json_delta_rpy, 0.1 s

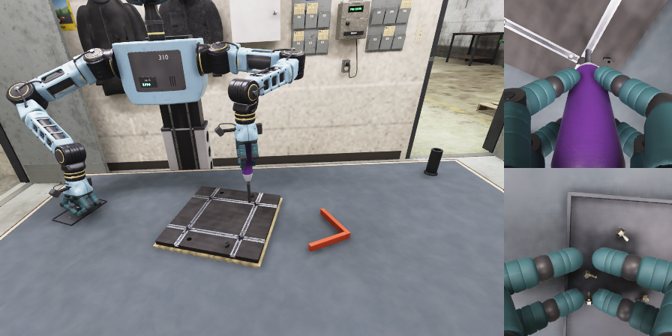R 421 -256 1, 18 -5 -98, -26 -97 0, 6, tips 19 -11 109, 19 11 109, -19 11 109, -19 -11 109. L 410 336 178, 0 -1 -100, -97 -22 0, 10, tips 21 12 130, 19 -14 130, -19 -8 128, -19 8 129. Base. Camera 1162 385 548, -89 -4 -46, -2 100 -5

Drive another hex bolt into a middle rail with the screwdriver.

{"right": {"grip": 0.02, "thumb": {"thumb_x": 0.0, "thumb_y": 1.7, "thumb_z": -2.3}, "index": {"index_x": 0.0, "index_y": -3.2, "index_z": -2.3}, "middle": {"middle_x": 0.0, "middle_y": -2.5, "middle_z": -2.0}, "ring": {"ring_x": 0.0, "ring_y": 2.5, "ring_z": -2.0}}, "left": {"position": {"x": 0.6, "y": 0.3, "z": -0.3}, "grip": 0.00}}
